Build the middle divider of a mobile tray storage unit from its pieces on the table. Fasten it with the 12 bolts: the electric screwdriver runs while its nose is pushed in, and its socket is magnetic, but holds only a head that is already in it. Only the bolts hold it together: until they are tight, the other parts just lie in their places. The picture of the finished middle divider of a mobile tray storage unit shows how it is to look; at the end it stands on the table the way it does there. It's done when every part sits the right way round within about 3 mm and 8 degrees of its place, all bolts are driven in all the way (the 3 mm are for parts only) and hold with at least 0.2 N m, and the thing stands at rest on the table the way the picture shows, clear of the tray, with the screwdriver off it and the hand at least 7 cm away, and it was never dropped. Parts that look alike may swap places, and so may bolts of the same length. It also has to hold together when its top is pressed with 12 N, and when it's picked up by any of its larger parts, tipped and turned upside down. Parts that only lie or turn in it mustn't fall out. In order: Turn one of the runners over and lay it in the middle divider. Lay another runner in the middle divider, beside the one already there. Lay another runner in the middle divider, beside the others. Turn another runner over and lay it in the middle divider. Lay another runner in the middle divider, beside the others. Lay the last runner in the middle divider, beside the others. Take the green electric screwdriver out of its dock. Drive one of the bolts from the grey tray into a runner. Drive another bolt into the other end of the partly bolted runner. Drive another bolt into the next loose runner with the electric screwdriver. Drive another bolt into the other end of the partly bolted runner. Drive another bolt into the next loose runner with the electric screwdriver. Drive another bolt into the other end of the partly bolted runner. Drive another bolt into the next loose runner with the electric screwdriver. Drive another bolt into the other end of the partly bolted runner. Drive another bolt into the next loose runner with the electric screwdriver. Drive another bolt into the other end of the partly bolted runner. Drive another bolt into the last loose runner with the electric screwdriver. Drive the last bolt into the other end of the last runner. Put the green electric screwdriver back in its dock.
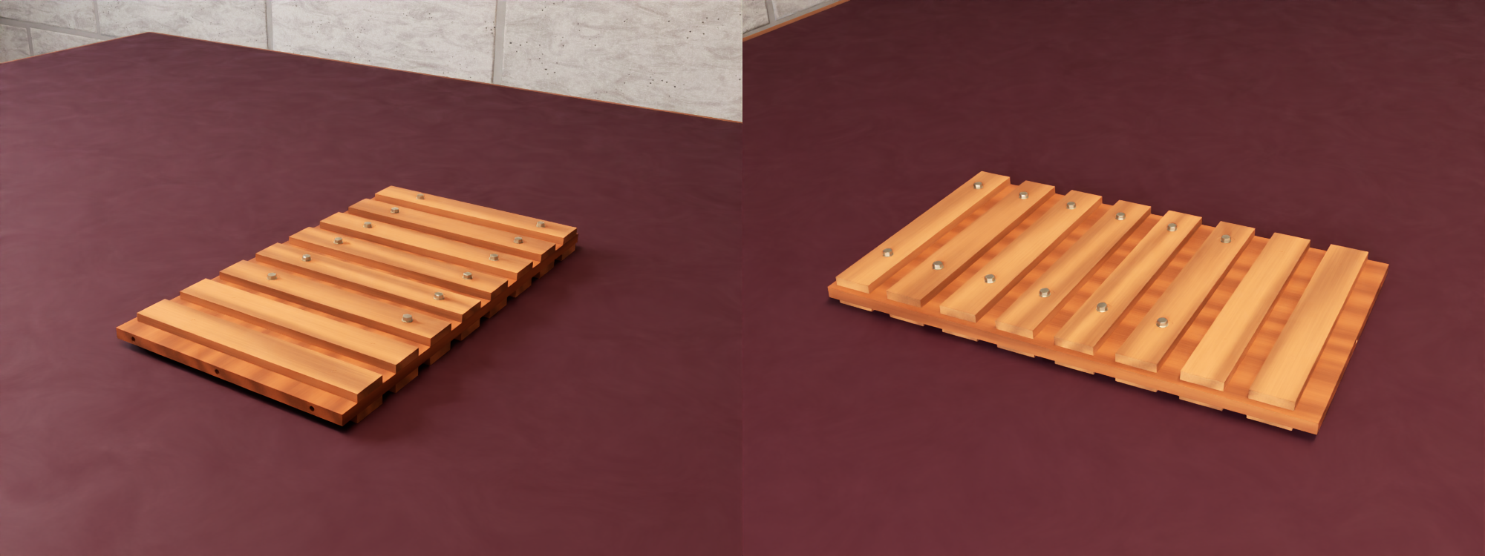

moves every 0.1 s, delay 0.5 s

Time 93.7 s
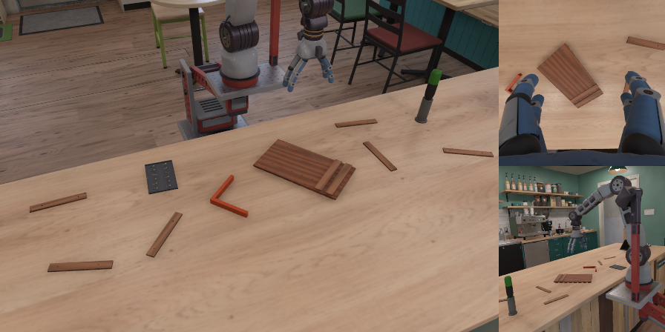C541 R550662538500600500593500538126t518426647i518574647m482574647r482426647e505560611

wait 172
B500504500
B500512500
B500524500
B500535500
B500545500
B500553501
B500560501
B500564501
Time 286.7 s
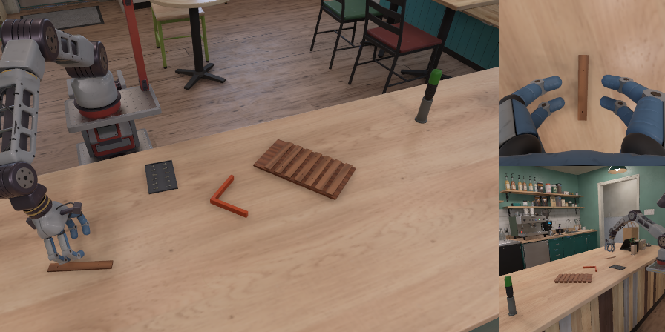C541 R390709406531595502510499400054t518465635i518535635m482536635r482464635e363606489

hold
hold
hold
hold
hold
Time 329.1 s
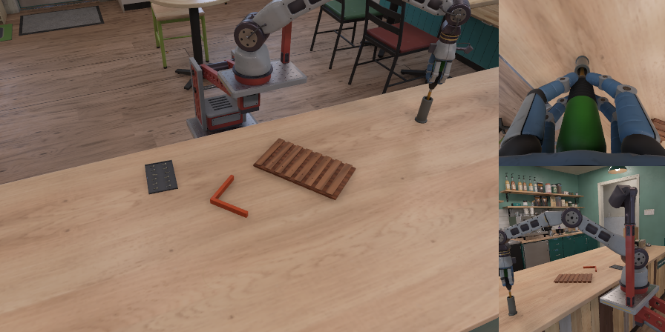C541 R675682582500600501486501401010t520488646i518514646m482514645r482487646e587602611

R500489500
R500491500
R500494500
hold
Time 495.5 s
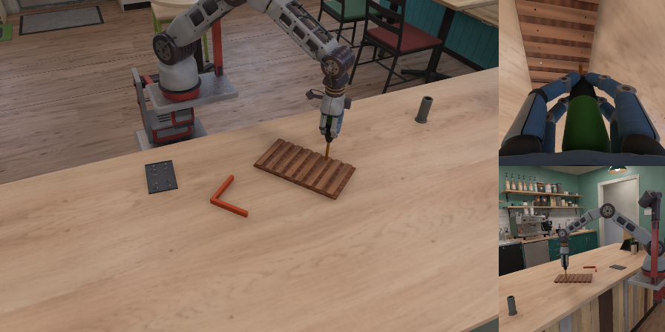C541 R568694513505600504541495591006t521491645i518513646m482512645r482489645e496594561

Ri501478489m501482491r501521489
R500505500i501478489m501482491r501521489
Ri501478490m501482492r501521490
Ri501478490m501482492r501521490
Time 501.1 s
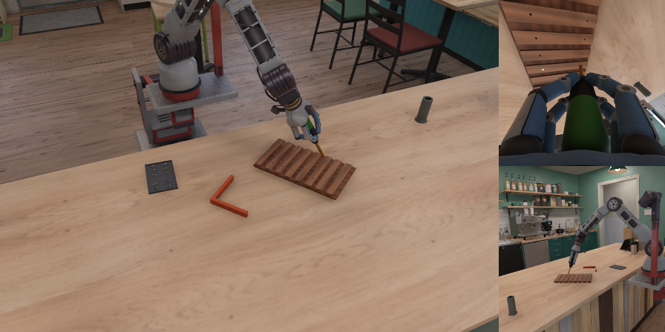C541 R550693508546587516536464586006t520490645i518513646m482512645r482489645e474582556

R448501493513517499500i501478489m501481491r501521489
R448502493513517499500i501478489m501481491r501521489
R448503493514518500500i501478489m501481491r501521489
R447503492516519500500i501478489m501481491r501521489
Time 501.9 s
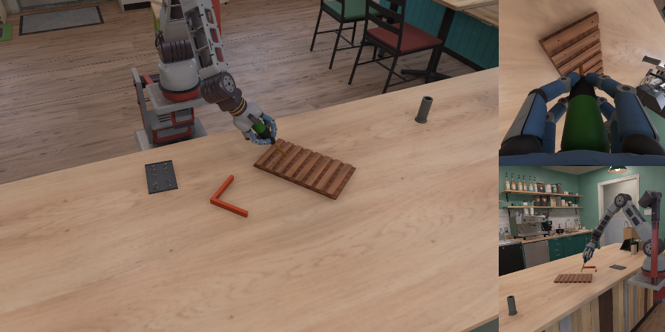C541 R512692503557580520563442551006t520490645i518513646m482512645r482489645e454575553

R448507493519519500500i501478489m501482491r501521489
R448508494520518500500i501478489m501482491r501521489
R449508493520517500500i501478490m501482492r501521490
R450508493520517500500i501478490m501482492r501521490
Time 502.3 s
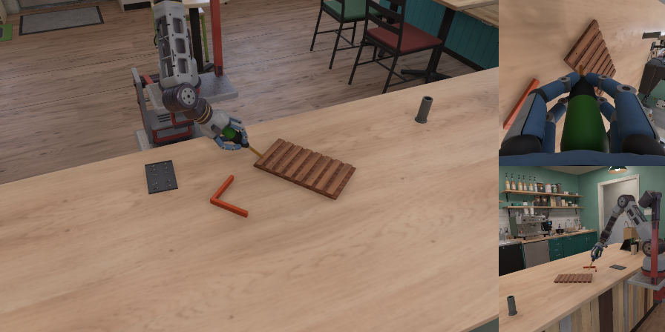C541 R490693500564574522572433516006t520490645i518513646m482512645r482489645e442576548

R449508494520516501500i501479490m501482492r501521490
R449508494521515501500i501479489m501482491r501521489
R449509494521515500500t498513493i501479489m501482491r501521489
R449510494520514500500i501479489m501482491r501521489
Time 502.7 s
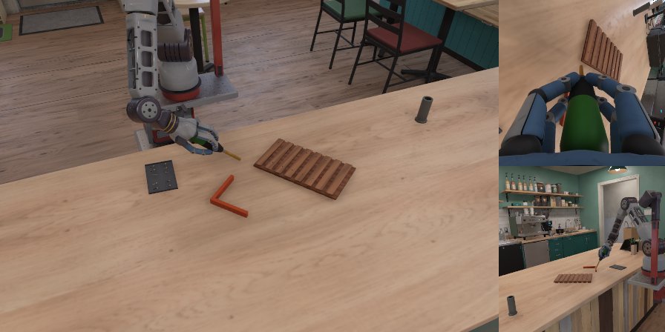C541 R468696496571567524571433477006t520490645i518513646m482512645r482489645e429580542

R449510494520513501500i501479489m501482491r501521489
R449510494520512501500i501479490m501482492r501521490
R448511495519512501500i501479490m501482492r501521490
R449511495517511501500i501479490m501482492r501521490
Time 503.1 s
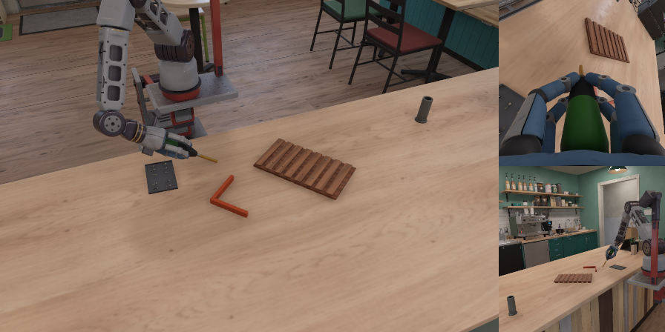C541 R447700494576560526562446442006t520490645i518512646m482512645r482489645e415588536

R452511495516509500500i501479489m501482491r501521489
R456511495515507500500i501479489m501481491r501521489
R461511496512506501500i501479489m501481491r501521489
R468510497509505501500i501479489m501481491r501521489
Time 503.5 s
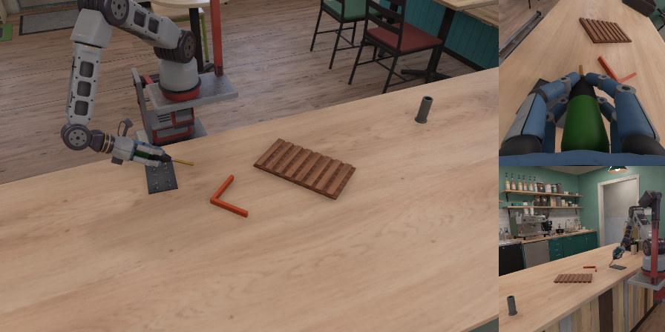C541 R425704491581552527548467419006t520490645i518512646m482512645r482489645e400598531

R477509498506503500500i501479489m501481491r501521489
R484508498504502500500i501479489m501481491r501521489
R489507499503502501500i501478490m501481492r501521490
R493506499i501478490m501481492r501521490
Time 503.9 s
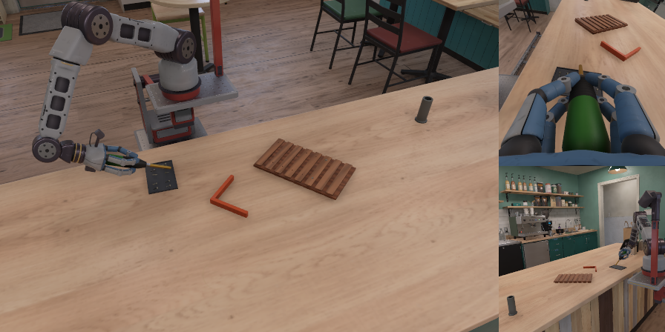C541 R405709489584546528537488408006t520490645i518513646m482512645r482489645e386610528

R496503500501500500500i501478490m501481491r501521490
Ri501478490m501481491r501521490
R500499500i501478489m501481491r501521489
Ri501478489m501481491r501521489
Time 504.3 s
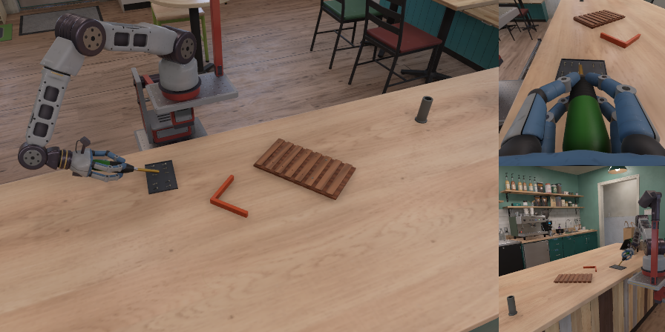C541 R396713488585544528533496406006t520490644i518513646m482512645r482489645e379618527

Ri501478489m501481490r501521489
Ri501478489m501481490r501521489
Ri501478489m501481490r501521489
Ri501478489m501481491r501521489
Ri501478489m501481491r501521489
Ri501478489m501481491r501521489
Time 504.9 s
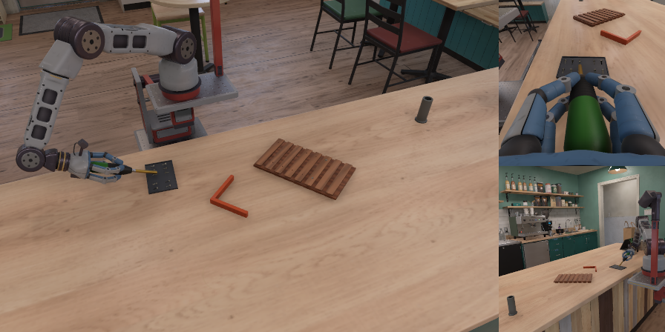C541 R395714487585544528532498405006t520490644i518513646m482512645r482489645e377620527

Ri501478489m501481491r501521489
Ri501478489m501481491r501521489
Rt497512494i501478489m501481491r501521489
Ri501478489m501481491r501521489
Ri501479489m501481491r501521489
Ri501479490m501481491r501521490
Ri501479490m501481491r501521490
Ri501479489m501481490r501521489
Ri501479489m501481490r501521489
Ri501479490m501481491r501521489
Ri501479490m501481491r501521489
Ri501479490m501481491r501521489
Ri501479490m501481491r501521489
Ri501479490m501481491r501521489
Ri501479489m501481490r501521489
R501499501i501479489m501481490r501521489
R502499502499501501500i501479490m501481491r501521489
R503499502t498512494i501479490m501481491r501521489
R504499502i501479490m501481491r501521489
R505501503500500501500i501479489r501521489
R505501503i501479489r501521489
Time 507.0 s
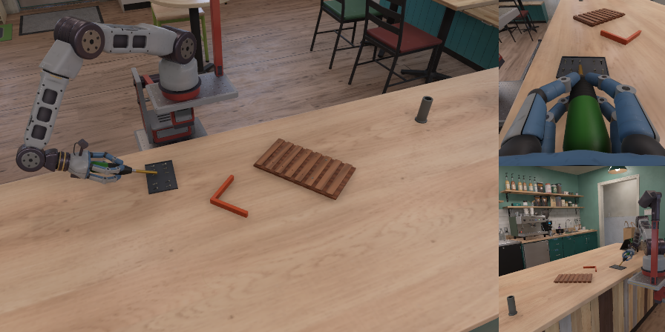C541 R395714487585544528532498405006t520490645i518513646m482512645r482489645e378620527

R504502502i501479489r501521489
R503502501i501479490m501481491r501521489
R502502500i501479490m501481491r501521489
R502502500m501481490r501521489
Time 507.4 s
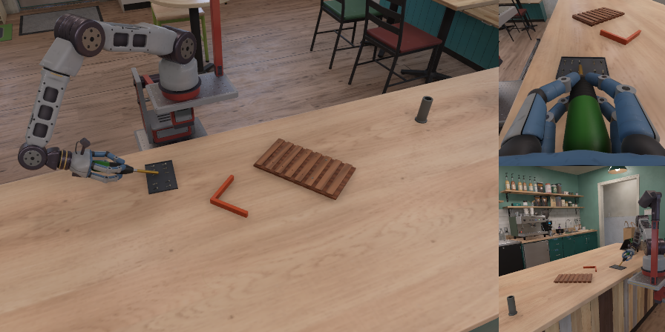C541 R396714488585545527531497405006t520490645i518513646m482512645r482489645e378619527

Ri501479489m501481490r501521489
R500501500m501481490r501521489
R499501500i501479490m501481491r501521489
R499502500i501479490m501481491r501521489
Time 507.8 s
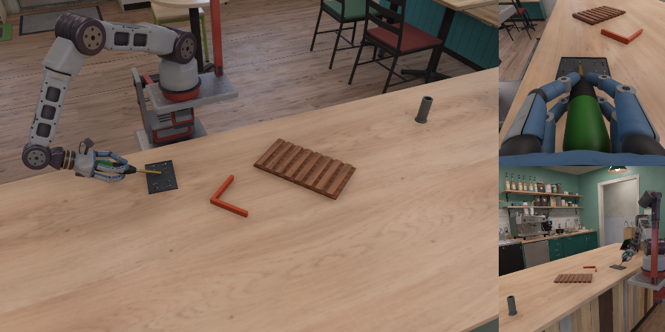C541 R398715489585546527531497405006t520490645i518513646m482512645r482489645e379618527

R500499500i501479490m501481491r501521489
Ri501479490m501481490r501521489
Ri501479490m501481490r501521489
Ri501479490m501481490r501521489
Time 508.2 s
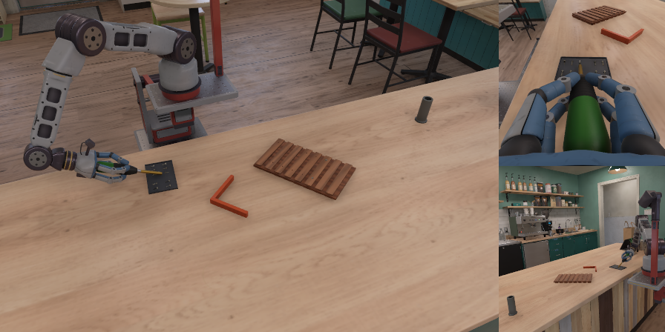C541 R398716489585545527531497405006t520490644i518513646m482512645r482489645e379618527

Ri501479490m501481490r501521489
Ri501479490m501481490r501521489
Ri501479490m501481490r501521489
Ri501479490m501481490r501521489
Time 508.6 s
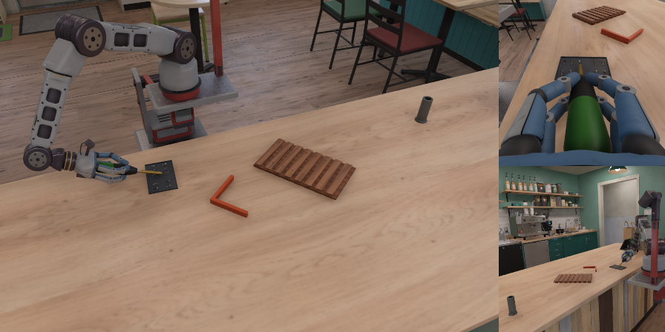C541 R398716489585545527531497405006t520490644i518513646m482512645r482489645e379618527

Ri501479490m501481490r501521489
Ri501479490m501481490r501521489
Ri501479490m501481490r501521489
R502500500i501479490m501481490r501521489
R504500500i501479490m501481490r501521489
R506500500499500501500i501479490m501481490r501521489
R506499501i501479490m501480490r501521489
R505499503i501479490m501480490r501522489
R504499504i501479490m501480490r501522489
R504499503i501479490m501480490r501522489
R504500503i501479490m501480490r501522489
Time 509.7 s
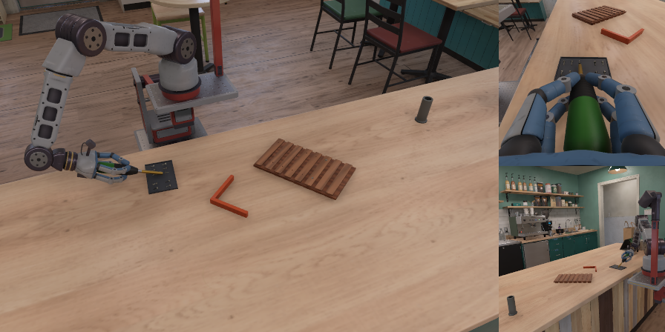C541 R399716489585545527531497405006t520490644i518513646m482512645r482489645e379618527

R503500503i501479490m501480490r501522489
R502499502i501479490m501480490r501522489
R502499501i501479490m501480490r501522489
R502499501i501479490m501480490r501522489
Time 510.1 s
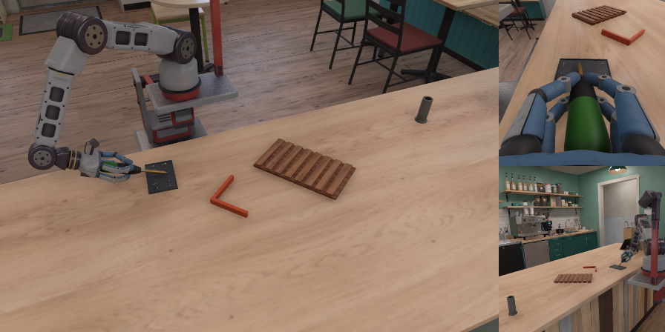C541 R401716490585546527531497405006t520490644i518513646m482512645r482489645e380616527

R503499502i501479490m501480490r501522489
Ri501479490m501480490r501522489
R502500501i501479490m501480490r501522489
R502500501i501479490m501480490r501522489
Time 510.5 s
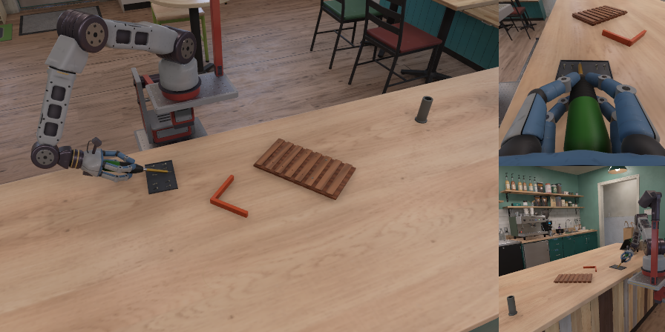C541 R403716491585546527531497405006t520490644i518513646m482512645r482489645e381615527

R503500501i501479490m501480490r501522489
R500499500i501479490m501480490r501522489
Ri501479490m501480490r501522489
Ri501479490m501480490r501522489
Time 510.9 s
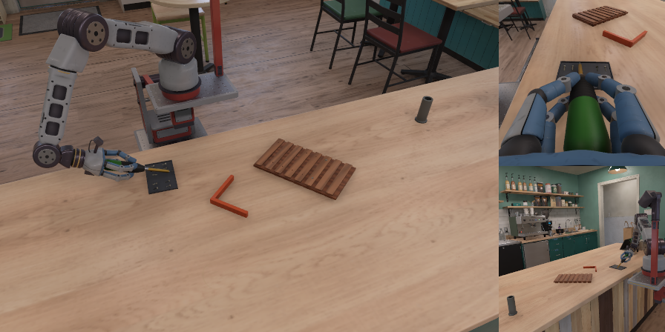C541 R404716492585546527531497405006t520490644i518513646m482512645r482489645e382615528

Ri501479490m501480490r501522489
Ri501479490m501480490r501522489
Ri501479490m501480490r501522489
Ri501479490m501480490r501522489
Ri501479490m501480490r501522489
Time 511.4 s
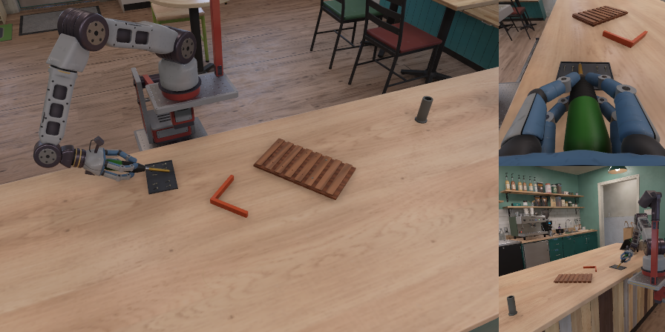C541 R404716492585546527531497405006t520490644i518513646m482512645r482489645e382614528

R501498500i501479490m501480490r501522489
R501497500i501479490m501480490r501522489
R501496500i501479490m501480490r501522489
R500496500i501479490m501480490r501522489
R498496499i501479490m501480490r501522489
R495497498i501479490m501480490r501522489
R492499497i501479490m501480490r501522489
R490500497t498511495i501479490m501480490r501522489
R489500497i501479490m501480490r501522489
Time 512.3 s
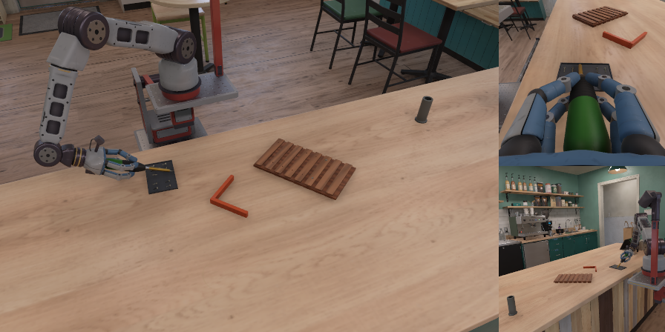C541 R405715492585546527531497405006t520490644i518513646m482512645r482489645e382614528

R492499497i501479490m501480490r501522489
Ri501479490m501480490r501522488
Ri501479490m501480490r501522488
Ri501479490m501480490
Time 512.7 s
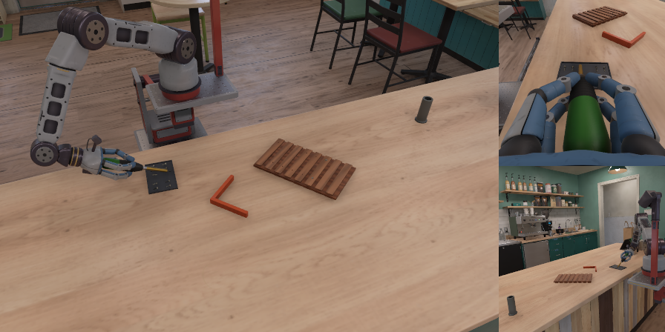C541 R402714491585546527532497405006t520490644i518513646m482512645r482489645e382614528

Ri501479490m501480490r501522489
R499499500i501479490m501480490r501522489
Ri501479490m501480490r501522489
Ri501479490m501480490r501522489
Ri501479490m501480490r501522489
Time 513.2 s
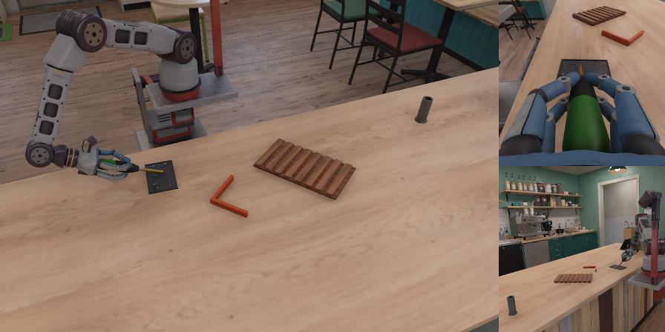C541 R400714490585546527531497405006t520490645i518513646m482512645r482489645e380615528

Ri501479490m501480490r501522489
Ri501479490m501480490r501522489
Ri501479490m501480490r501522489
Ri501479490m501480490r501522489
Ri501479490m501480490r501522489
Ri501479490m501480490r501522489
Ri501479490m501480490r501522489
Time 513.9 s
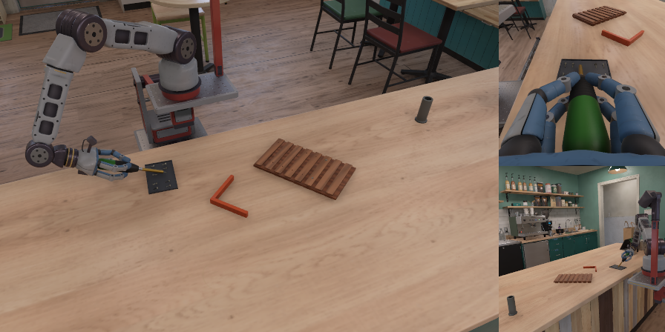C541 R400714490585546527531497405006t520490645i518513646m482512645r482489645e380615528

Ri501479490m501480490r501522489
Ri501479490m501480490r501522489
Ri501479490m501480490r501522489
Ri501479490m501480490r501522489
Ri501479490m501480490r501522489
Ri501479490m501480490r501522489
Ri501479490m501480490r501522489
Ri501479490m501480490r501522489
Ri501479490m501480490r501522489
Rm501480490r501522489
Rm501480490r501522489
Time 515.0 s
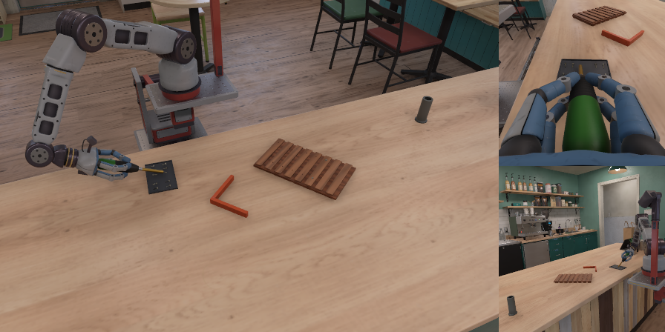C541 R400714490585546527531497405006t520490645i518513646m482512645r482489645e380615528

Rm501480490r501522489
Rm501480490r501522489
R499496499m501480490r501522489
R499493499m501480490r501522489
R503489500499499500500m501480490r501522489
R509486501497498501500m501480490r501522489
R517483502494497501500m501480490r501522489
R525483504491496501500m501480490r501522489
R535482504488494502500m501480490r501522489
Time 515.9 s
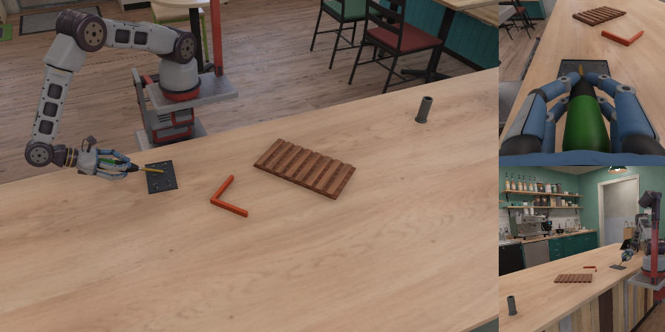C541 R399713490585546527531497405006t520490645i518513646m482512645r482489645e380615528

R542481505486492503500m501480490r501522489
R547482506484490503500m501480490r501522489
R549483507482489503500m501480490r501522489
R551482508481487504500i501479491m501480490r501522489
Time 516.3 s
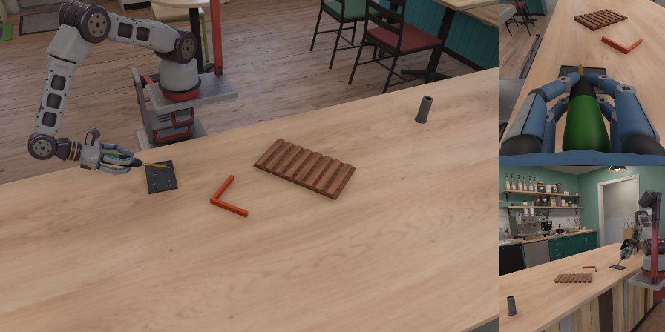C541 R405708491583549526535491407006t520490645i518513646m482512645r482489645e383609530

R551482508481486504500i501479491m501480490r501522489
R552484507481485504500i501480490m501480490r501522488
R551485507480484504500i501480490m501480490r501522488
R552485507480483505500i501480490m501481490
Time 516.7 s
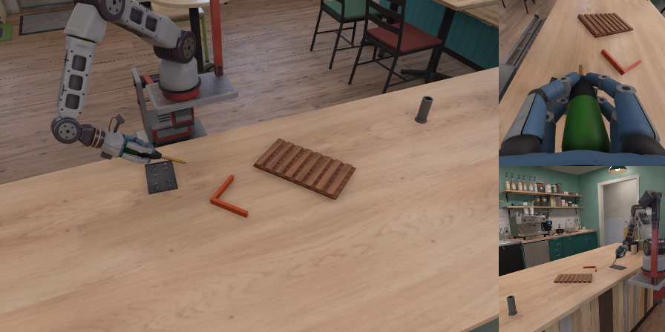C541 R423701493578557525546473416006t520490645i518513646m482512645r482489645e396596534

R551486508481482505500i501480490m501481490r501522488
R552487509482481505500t497512494i501480490m501481490
R552488509482480505500i501480490m501481490
R553489509483479506500i501480490m501481491r501522489
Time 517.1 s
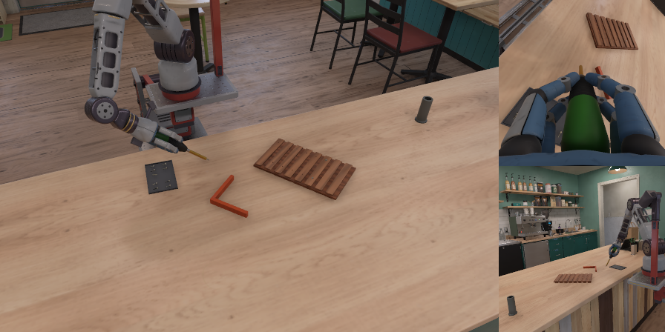C541 R445694497569569523564456438006t520490645i518512646m482512645r482489645e413582542

R553489509483479506500i501480490m501481491r501522489
R553490509484479506500i501480490m501481491r501522489
R552491509485478506500i501480490m501481491r501522489
R552493509487478506500i501480490m501481491r501522489
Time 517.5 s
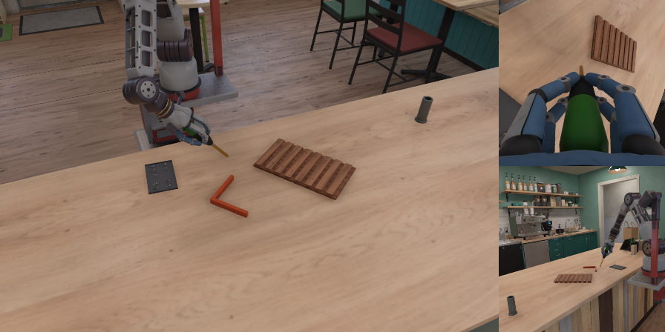C541 R467689501558579519581448471006t520490645i518512646m482512644r482488645e428573552

R553493510488478507500i501480490m501481491r501522489
R554495510488478507500i501480490m501481491r501522489
R554495510489478507500i501480490m501481491r501522489
R553495510491478507500i501480490m501481491r501522489
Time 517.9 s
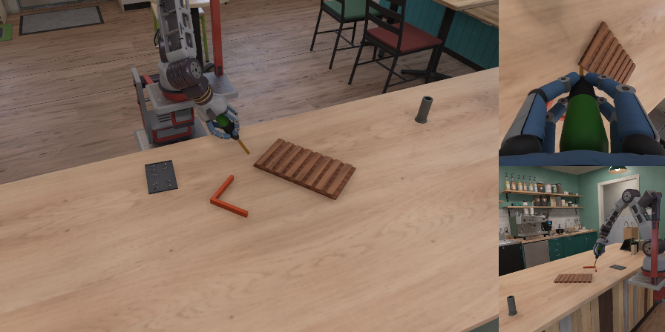C541 R489686505544588515588454511006t520490645i518512646m482512645r482489645e441568562

R553496510492478507500i501480490m501481491r501522489
R553498509493479506500i501480490m501481491r501522489
R553500509493480506500i501480490m501481491r501522489
R552501509494482506500i501480490m501481491r501522489
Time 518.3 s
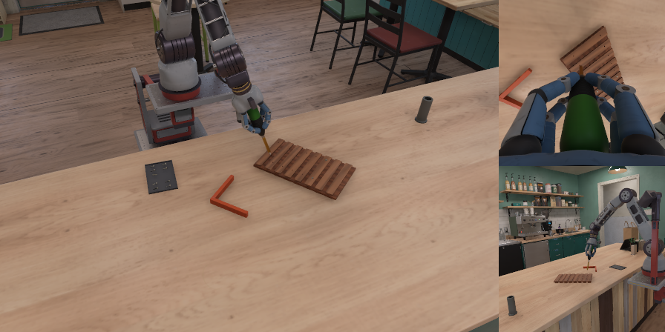C541 R511684509531595511583468547006t520490645i518512646m482512645r482489645e453568567

R549502509496484506500t498513494i501480490m501481491r501522489
R543503507497486505500i501480490m501481491r501522489
R536504506498489503500i501480490m501481491r501522489
R527504504498492502500i501480490m501481491r501522489
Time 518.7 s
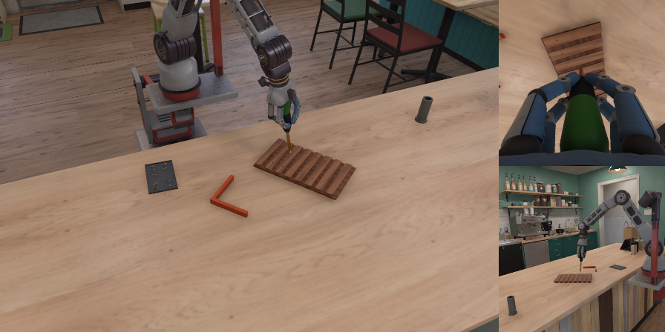C541 R533683513517598507566483573006t520490645i518512646m482512645r482489645e466572567

R519505503499495502500i501480490m501481491r501522489
R513506502499496501500i501480490m501481491r501522489
R510506502i501480490m501481491r501522489
R505502501500499500500i501480490m501481491r501522489
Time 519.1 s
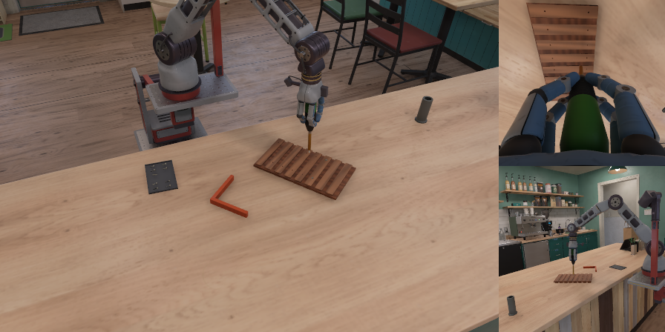C541 R553685516508600504548493587006t520490645i518512646m482512645r482489645e481580567

Ri501480490m501481491r501522489
R500499500i501480490m501481491r501522489
Ri501480490m501481491r501522489
R500499500i501480490m501481491r501522489
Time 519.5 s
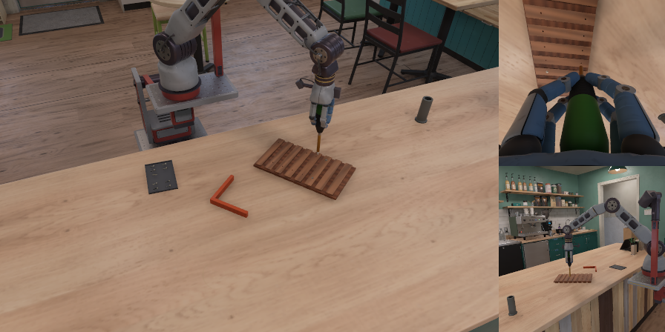C541 R560688518505600503542495591006t521490645i518512646m482512645r482489645e488585566

Ri501480490m501481491r501522489
Ri501480490m501482491r501522489
Ri501480490m501482491r501522489
Ri501480490m501482491r501522489
Ri501480490m501482491r501522489
